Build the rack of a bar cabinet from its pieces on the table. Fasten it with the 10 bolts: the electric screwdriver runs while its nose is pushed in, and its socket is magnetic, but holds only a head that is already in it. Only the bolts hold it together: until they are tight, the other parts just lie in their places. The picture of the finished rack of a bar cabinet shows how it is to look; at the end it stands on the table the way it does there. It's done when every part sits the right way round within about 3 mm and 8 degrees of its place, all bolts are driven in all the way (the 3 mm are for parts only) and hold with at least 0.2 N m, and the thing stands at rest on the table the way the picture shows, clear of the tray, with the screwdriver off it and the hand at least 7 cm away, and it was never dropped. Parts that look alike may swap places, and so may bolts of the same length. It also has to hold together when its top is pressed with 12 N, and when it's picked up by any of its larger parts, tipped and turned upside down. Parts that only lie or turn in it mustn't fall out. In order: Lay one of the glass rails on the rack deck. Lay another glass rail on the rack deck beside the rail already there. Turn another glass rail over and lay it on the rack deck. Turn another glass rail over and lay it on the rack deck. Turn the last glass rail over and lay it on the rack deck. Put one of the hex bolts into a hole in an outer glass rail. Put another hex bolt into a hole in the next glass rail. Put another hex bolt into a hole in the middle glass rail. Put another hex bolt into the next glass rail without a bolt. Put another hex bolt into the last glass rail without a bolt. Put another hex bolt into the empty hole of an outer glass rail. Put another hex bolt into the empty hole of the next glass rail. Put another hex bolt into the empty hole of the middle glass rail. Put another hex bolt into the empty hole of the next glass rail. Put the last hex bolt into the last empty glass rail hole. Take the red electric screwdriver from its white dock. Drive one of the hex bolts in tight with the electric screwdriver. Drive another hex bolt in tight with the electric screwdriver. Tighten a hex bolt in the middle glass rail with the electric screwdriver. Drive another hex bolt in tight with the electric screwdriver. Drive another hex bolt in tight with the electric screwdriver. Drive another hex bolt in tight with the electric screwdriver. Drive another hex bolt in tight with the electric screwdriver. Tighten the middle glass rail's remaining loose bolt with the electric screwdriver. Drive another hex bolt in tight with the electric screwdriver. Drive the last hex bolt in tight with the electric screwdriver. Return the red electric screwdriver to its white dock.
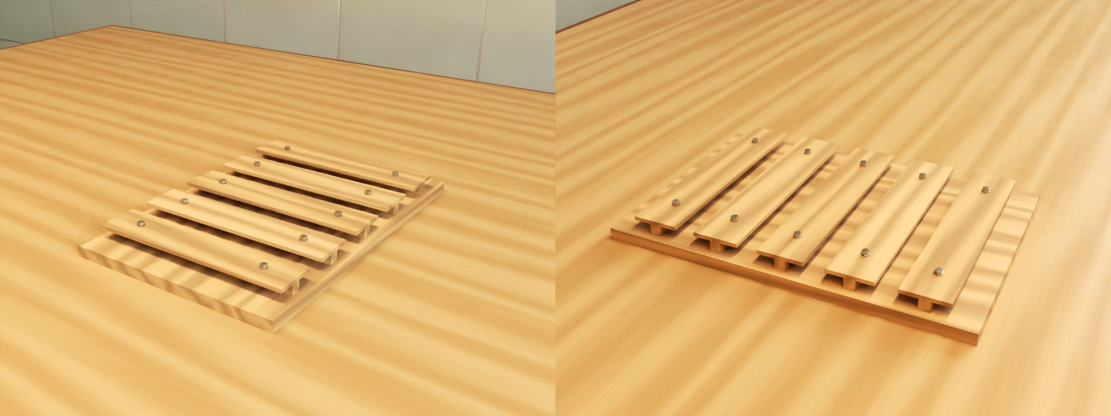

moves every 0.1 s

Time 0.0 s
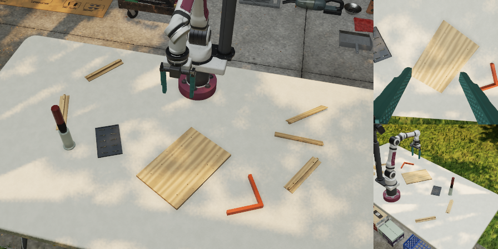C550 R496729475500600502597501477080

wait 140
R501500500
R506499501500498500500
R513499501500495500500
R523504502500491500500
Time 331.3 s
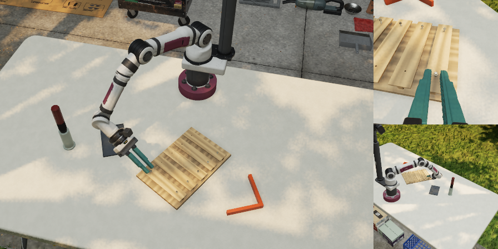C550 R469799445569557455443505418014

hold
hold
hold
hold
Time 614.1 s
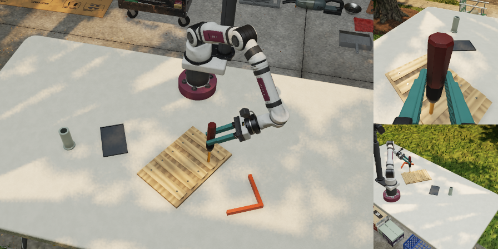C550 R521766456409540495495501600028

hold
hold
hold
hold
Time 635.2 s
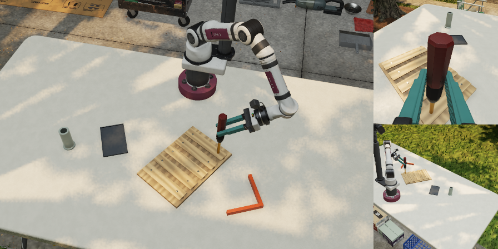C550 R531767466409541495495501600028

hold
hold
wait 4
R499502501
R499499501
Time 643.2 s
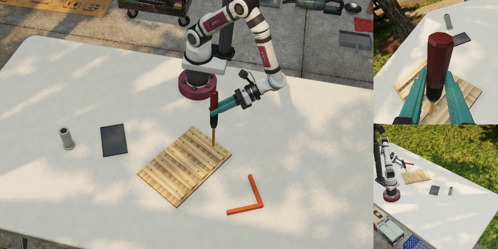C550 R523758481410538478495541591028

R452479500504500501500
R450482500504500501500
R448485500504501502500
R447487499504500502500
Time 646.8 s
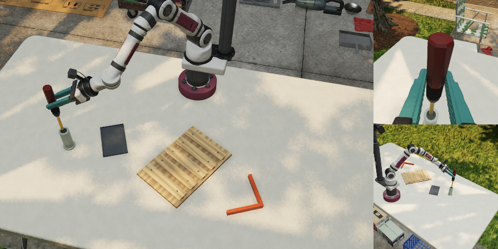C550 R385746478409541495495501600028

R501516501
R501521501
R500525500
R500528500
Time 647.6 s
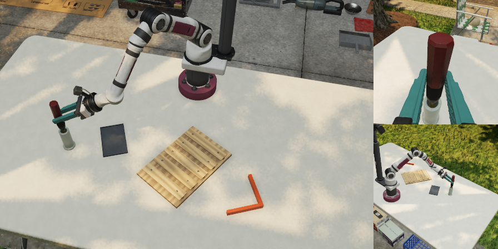C550 R385766478409541495495501600028

R501510500
R501507500
R500506500
R500505501
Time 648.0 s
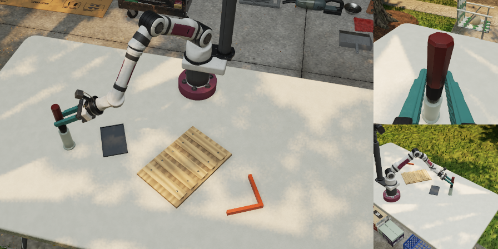C550 R385770478409541495495501600028

R500503501
hold
R500500500500500500522
hold
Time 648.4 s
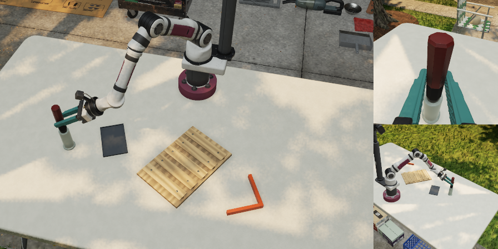C550 R385770478409541495495501600033

hold
hold
hold
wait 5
R502500500500500500512
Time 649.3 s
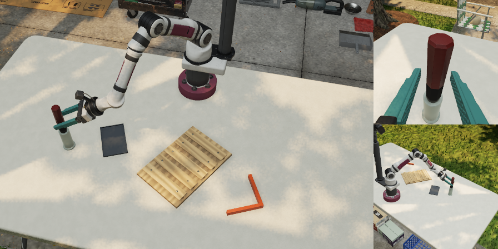C550 R385770479409541495495501600050

R508496501
R516492502
R525489501
R531486501
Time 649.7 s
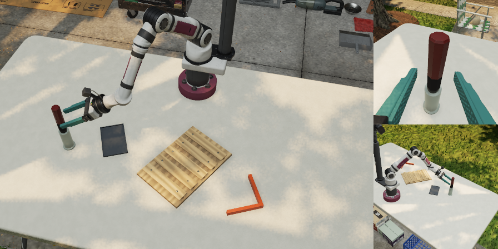C550 R393767479409541494494501600062

R531486501
R527487502
R520491502
R513494501
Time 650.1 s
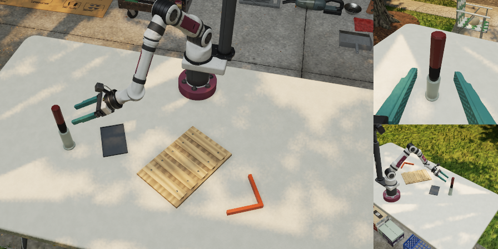C550 R403762480409541494494501600062

R506498500
hold
R500500500
hold
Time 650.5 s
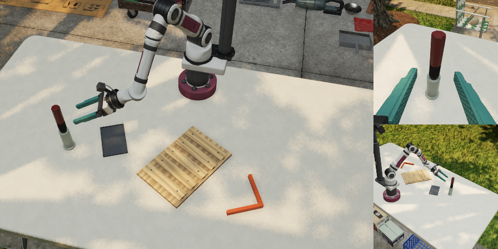C550 R404762480409541495495501600062

hold
hold
hold
hold
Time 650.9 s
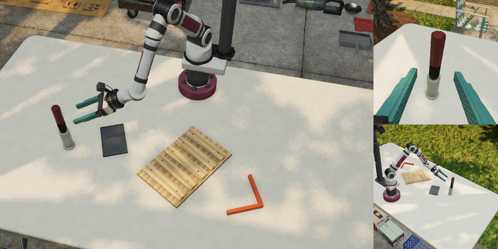C550 R404762480409541495495501600062

hold
hold
hold
hold
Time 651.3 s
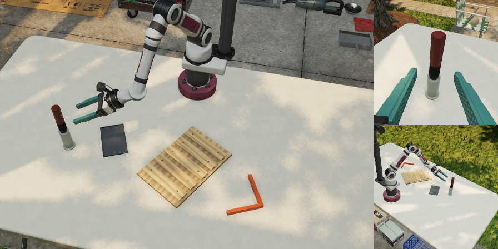C550 R404762480409541495495501600062

done
